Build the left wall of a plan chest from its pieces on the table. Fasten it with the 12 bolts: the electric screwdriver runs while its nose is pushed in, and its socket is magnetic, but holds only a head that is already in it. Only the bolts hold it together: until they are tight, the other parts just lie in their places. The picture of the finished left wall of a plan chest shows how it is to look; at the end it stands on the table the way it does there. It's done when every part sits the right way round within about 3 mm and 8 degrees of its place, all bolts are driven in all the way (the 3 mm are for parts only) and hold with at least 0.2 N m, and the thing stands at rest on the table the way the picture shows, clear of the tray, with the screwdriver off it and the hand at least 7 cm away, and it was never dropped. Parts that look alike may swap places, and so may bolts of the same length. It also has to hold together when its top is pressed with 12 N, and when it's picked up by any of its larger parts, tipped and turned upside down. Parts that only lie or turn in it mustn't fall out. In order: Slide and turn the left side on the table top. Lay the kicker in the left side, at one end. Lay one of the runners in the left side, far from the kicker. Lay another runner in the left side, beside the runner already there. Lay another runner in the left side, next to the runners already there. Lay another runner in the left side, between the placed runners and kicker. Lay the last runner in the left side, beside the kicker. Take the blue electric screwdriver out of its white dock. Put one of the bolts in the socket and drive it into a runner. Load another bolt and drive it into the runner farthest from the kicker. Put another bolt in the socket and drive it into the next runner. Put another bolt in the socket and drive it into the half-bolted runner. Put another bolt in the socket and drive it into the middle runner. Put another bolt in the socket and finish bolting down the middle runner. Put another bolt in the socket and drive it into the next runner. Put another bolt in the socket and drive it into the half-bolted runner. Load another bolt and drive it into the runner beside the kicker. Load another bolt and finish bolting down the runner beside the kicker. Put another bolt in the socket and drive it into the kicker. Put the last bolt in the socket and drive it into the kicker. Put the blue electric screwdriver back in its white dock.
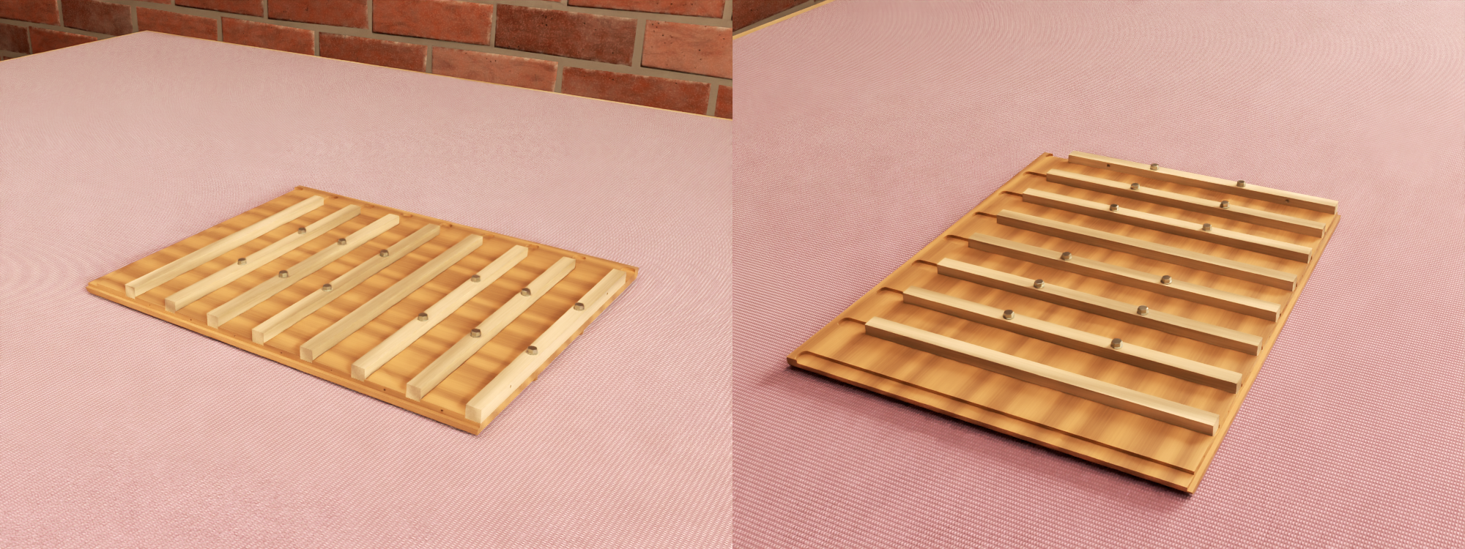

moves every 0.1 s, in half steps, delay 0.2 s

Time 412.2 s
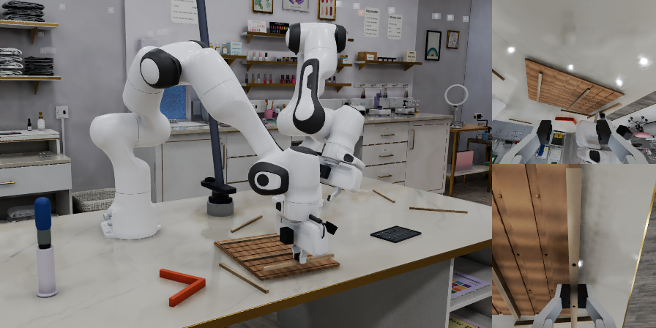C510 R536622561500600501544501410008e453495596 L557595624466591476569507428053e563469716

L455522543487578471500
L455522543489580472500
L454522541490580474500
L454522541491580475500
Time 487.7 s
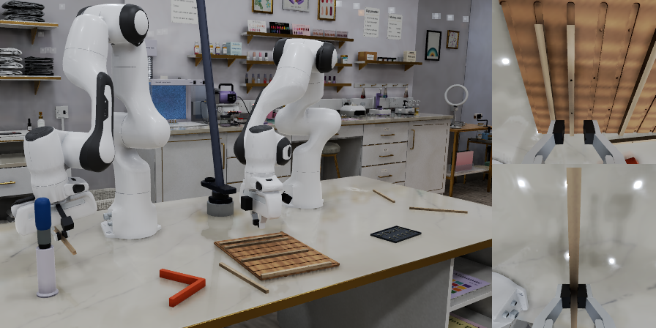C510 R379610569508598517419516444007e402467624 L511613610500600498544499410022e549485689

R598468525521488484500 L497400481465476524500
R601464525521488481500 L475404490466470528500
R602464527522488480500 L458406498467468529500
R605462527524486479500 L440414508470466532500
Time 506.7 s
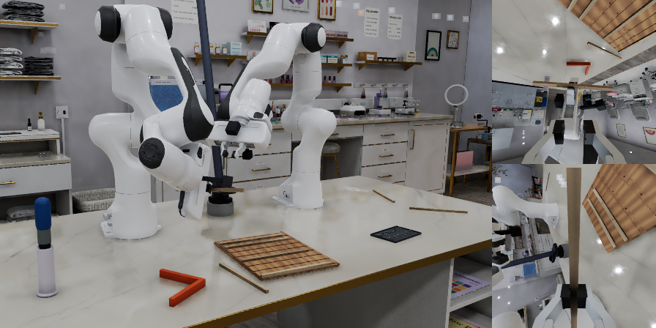C510 R474583589538552577489585448007e419468623 L488561612468571437589500455022e545469722

R429558445433468503500
R428560449437466505500
R426560453442464507500
R424560458446462508500
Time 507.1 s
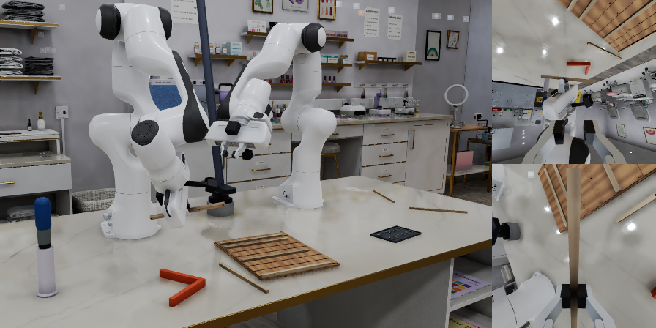C510 R461593579527580554502556417007e418466629 L488561612468571437589500455022e545469722

R423560462450462510500
R420560467454460512500
R418558471463460512500
R421556477470462511500
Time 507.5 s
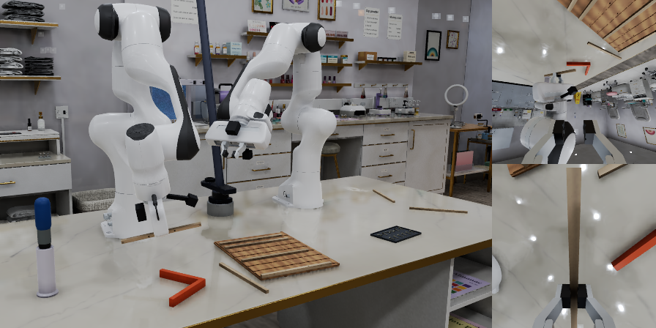C510 R443608569510597521528518406007e417466628 L488561612468571437589500455022e545469722

R436552485477468507500
R454548490484476506500
R473542494491486505500
R487536498
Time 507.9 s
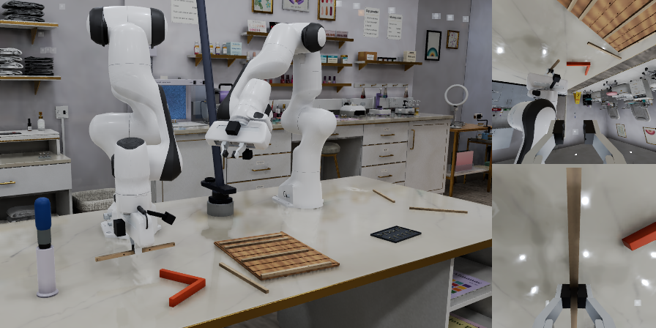C510 R428619564501600503551502414007e416469616 L488561612468571437589500455022e545469722

R497528500
R501522501
R501516501
R501512501
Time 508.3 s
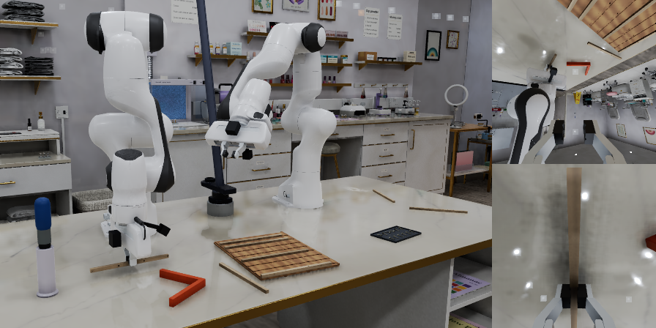C510 R426625564499600500554501416007e417474605 L488561612468571437589500455022e545469722

R499508501
R499506501
hold
R500502500
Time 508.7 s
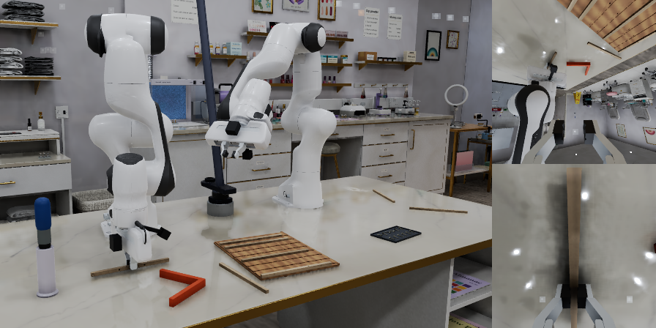C510 R426628564499600500554501416007e418476602 L488561612468571437589500455022e545469722

R500502500
R501502501
R501502501
hold
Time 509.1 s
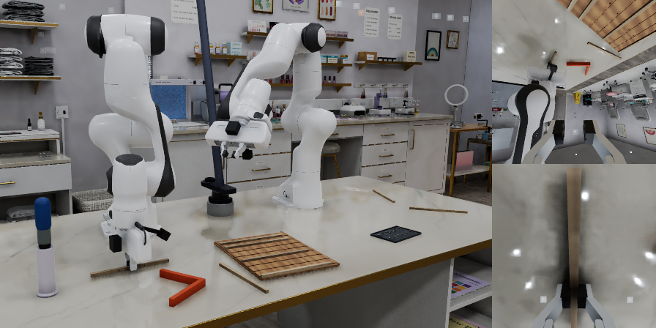C510 R426628564499600500554501416007e418477601 L488561612468571437589500455022e545469722

R500502500
R500502500
hold
R500502500
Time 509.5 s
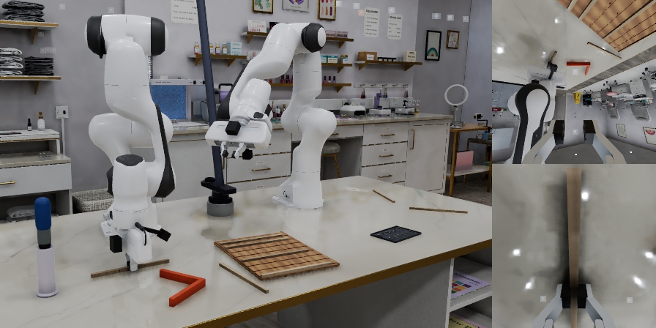C510 R426629564499600500554501416007e419477601 L488561612468571437589500455022e545469722

hold
hold
hold
hold
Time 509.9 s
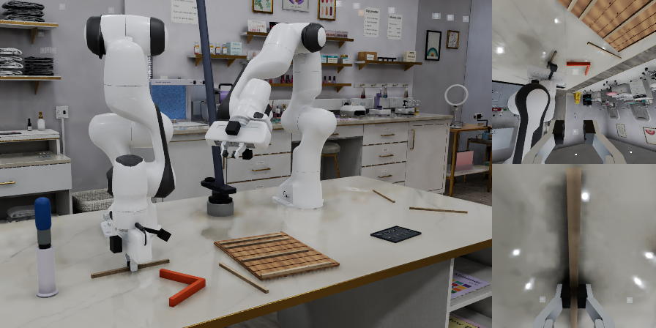C510 R426629564499600500554501416007e418477601 L488561612468571437589500455022e545469722

hold
hold
hold
hold
hold
hold
hold
hold
hold
R500502500
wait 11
R500502503
hold
hold
hold
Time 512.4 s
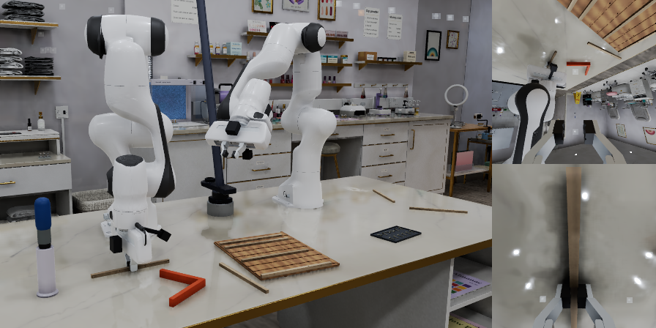C510 R426629564499600500554501416007e419477600 L488561612468571437589500455022e545469722

R500502500
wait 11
R501504499
hold
hold
hold
hold
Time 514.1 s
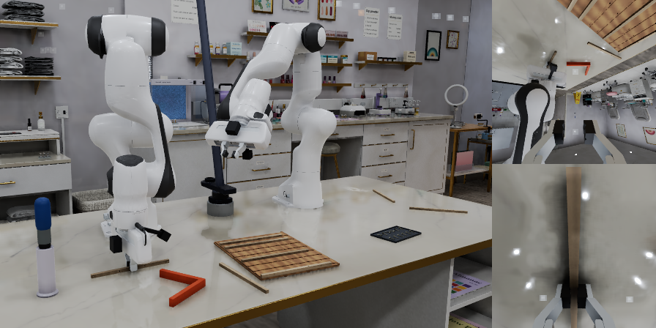C510 R426629564499600500554501416007e419477601 L488561612468571437589500455022e545469722

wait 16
R501504501
R501502501
hold
R500500500500500500517
hold
hold
hold
hold
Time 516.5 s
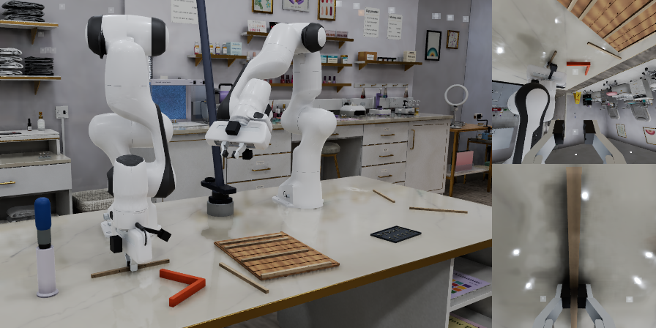C510 R426629564499600500554501416013e419477601 L488561612468571437589500455022e545469722

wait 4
R500498500
R500490500
R500478500
R499464490500500500528
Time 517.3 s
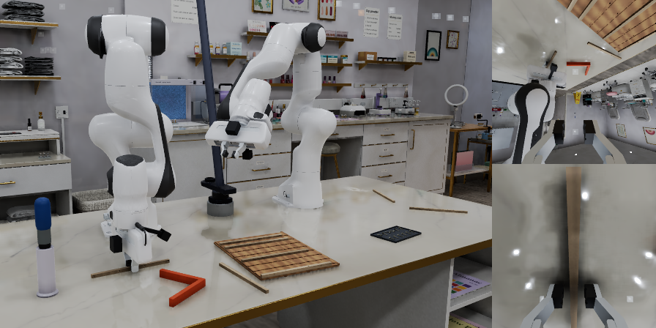C510 R426629564499600500554501416024e419477601 L488561612468571437589500455022e545469722

R498454477
R501452456
R505458437
R505468434501500499500
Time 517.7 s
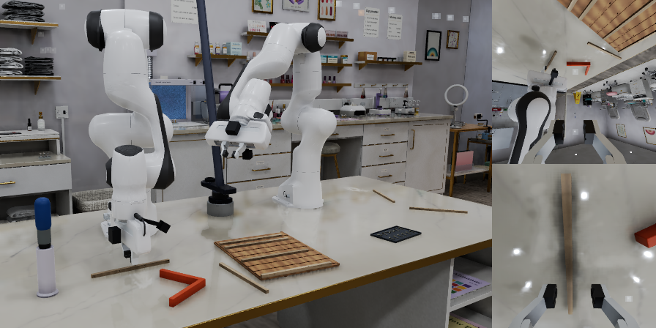C510 R426622562499600500554501416040e416473608 L488561612468571437589500455022e545469722

R504480448
R505490469
hold
R500498497
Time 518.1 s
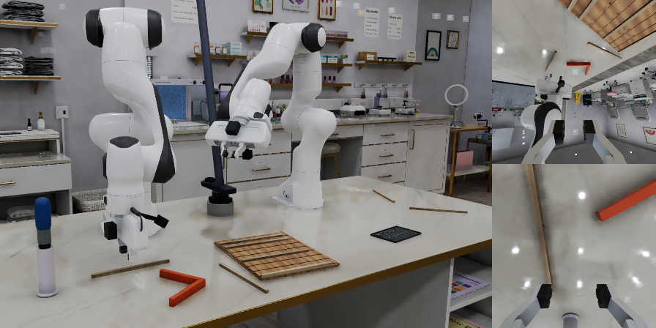C510 R427615549500600501554501416052e415471611 L488561612468571437589500455022e545469722

hold
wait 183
R501500501500500500472
R507504510497500503500
R514506522495500507500
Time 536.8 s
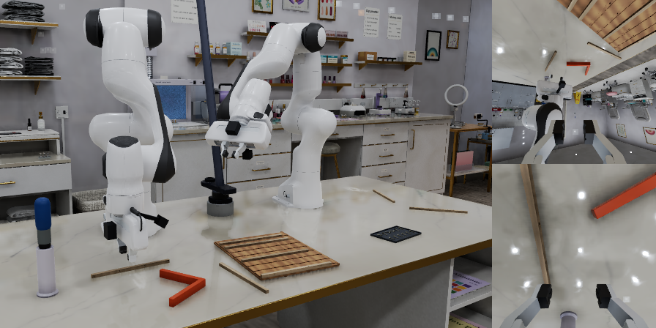C510 R427615549500600501554501416052e415471611 L488561612468571437589500455022e545469722

R526510538492500512500
R536512549489500515500
R539516559489498518500
R536516559489498518500
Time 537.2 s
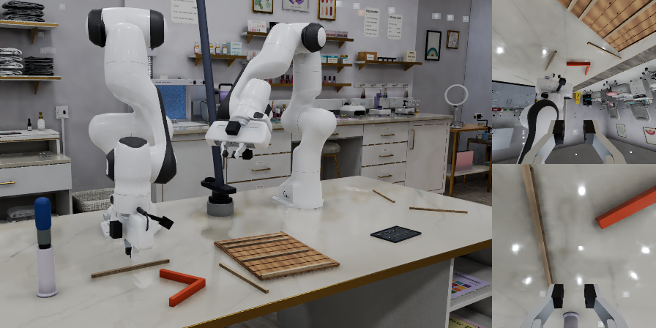C510 R429616552496600498554501416024e417471612 L488561612468571437589500455022e545469722

R536516562489498518500
R535516563489500518500
R532516557489500518500
R528518550492498515500
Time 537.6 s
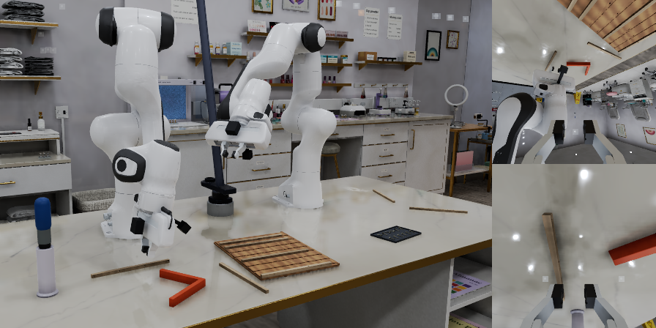C510 R438619565481597488554500416024e423471614 L488561612468571437589500455022e545469722

R519522534495498510500
R509526519497500505500
R501524507
R500520503
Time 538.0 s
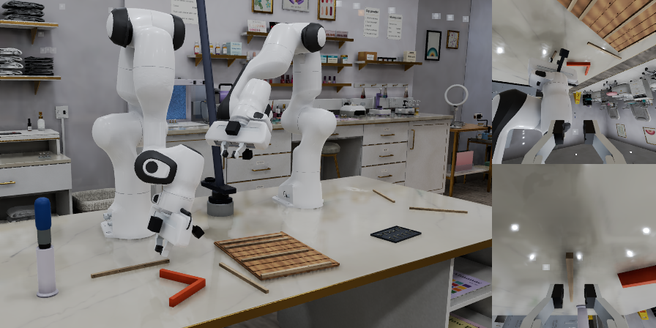C510 R444622575471594481555500416024e430472615 L488561612468571437589500455022e545469722

R500516500
R500514500
R499510501
R500506500
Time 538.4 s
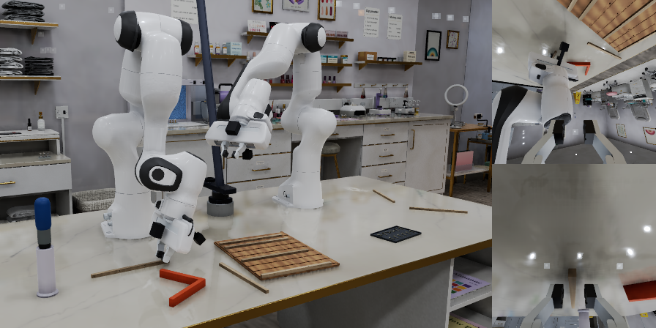C510 R444627575470593480554500416024e435475612 L488561612468571437589500455022e545469722

hold
hold
R500500500500500500476
hold
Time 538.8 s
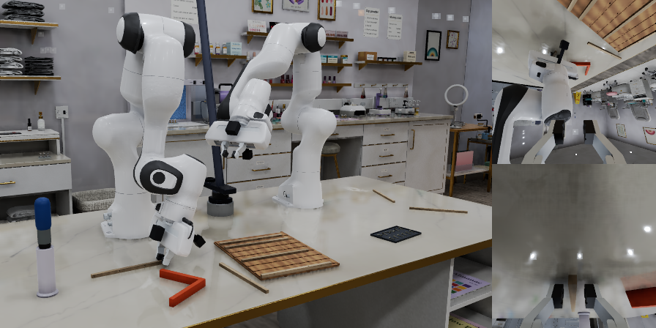C510 R444628575470593480554500416024e437476611 L488561612468571437589500455022e545469722

hold
hold
hold
hold
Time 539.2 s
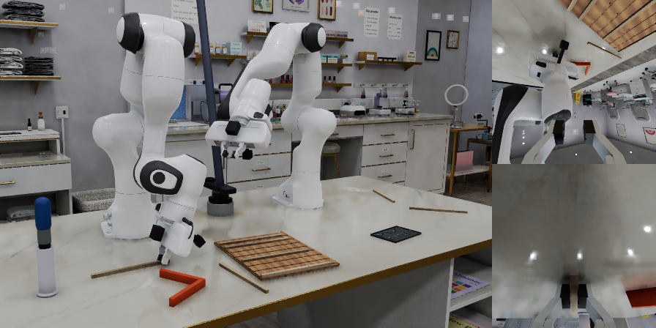C510 R444628575470593480554500416008e437476611 L488561612468571437589500455022e545469722

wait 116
Re493500495
hold
R500498500e482496495
R500492500
R501480499 L499500499
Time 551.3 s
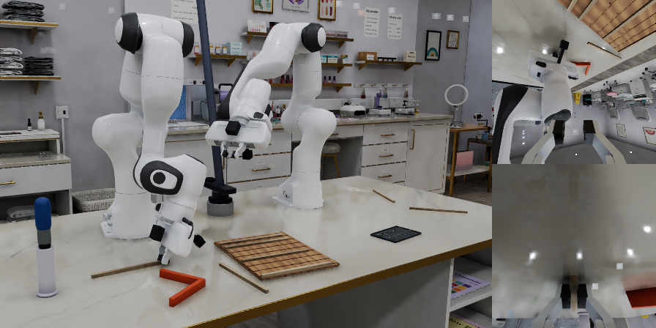C510 R444628575470593480554500416007e436476610 L488561612468571437589500455022e545469722

R504466496
R517458492501506499500
R538456485502514496500 L499500501
R557462476506520495500
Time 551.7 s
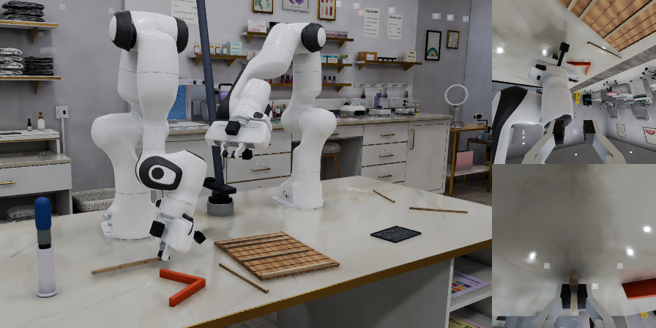C510 R444624575470593481554500416007e431473613 L488561612468571437589500455022e545469722

R570470470507522493500
R580480466509526492500
R588486464513528491500
R593488463517530492500 L502502496500498503505
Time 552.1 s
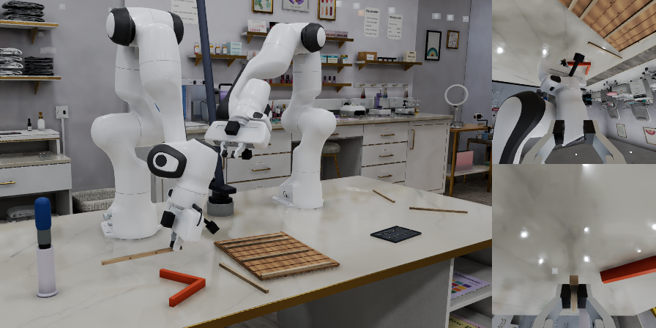C510 R455617571472595489543502410007e428470619 L488561612468571437589500455022e545469722

R594484461520530493500 L505504490503494506500
R591482464522530494500e523522463 L511510479507486510500
R585480466523530493500 L516516467510478520500
R583480466524530494500 L525526453514470528497
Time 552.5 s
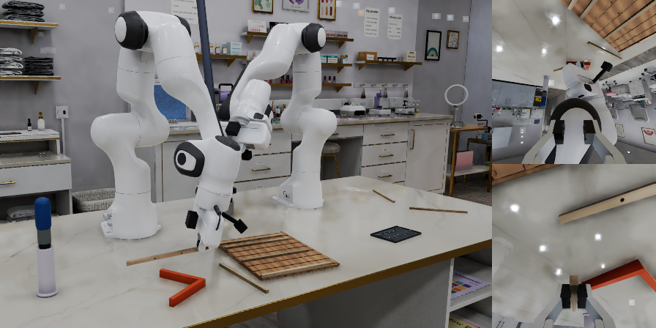C510 R471614564475597504526510404007e435474615 L488561611468571437590501456022e545469721

R584476465529530496500 L533530441516462536500
R587474465531530499500 L532538434519458539500
R588474464533530500500 L537542427520454544500
R586476464534528502500 L535540425520452544500
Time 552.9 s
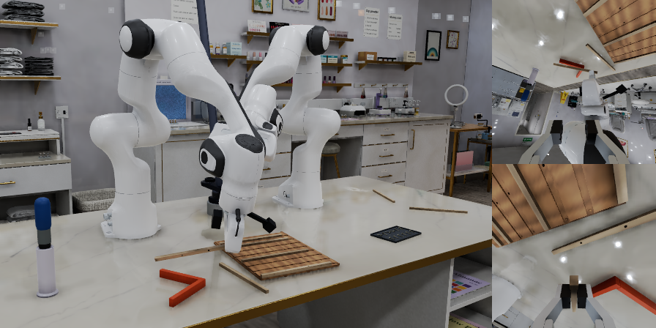C510 R492609557483594529503530405007e440480606 L493566602469571437595522478024e547472711

R586478464537528502500 L541538423520452544500
R583478464539528505500 L541538423520454544500
R580482463539526508500 L543540422520452544500
R570486467535522506500 L538538426519454542500
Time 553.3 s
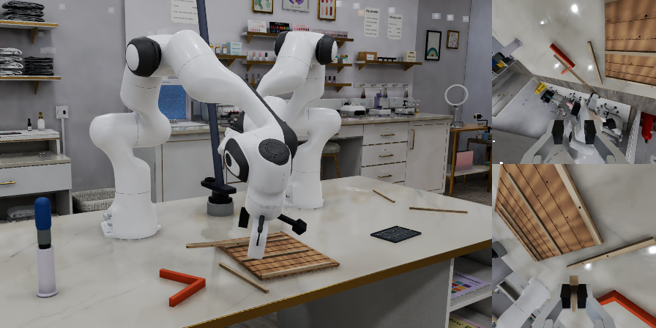C510 R510603549491584553484552416007e446492594 L500575587468571438585551515024e552479696

R552490477525516504500 L539538427519454542500
R531496486517510504500 L539540433519456539500
R513500494 L526540439514464531500
R500504497503502500500 L510538448510476520500
